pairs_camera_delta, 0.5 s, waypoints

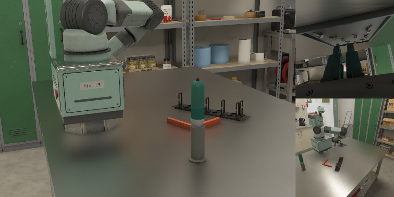R -241 -41 1781, -1 33 95, -100 4 -2, 12. Camera 449, -3 -96 -26

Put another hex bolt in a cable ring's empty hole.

position x=+0 y=+10 z=+3
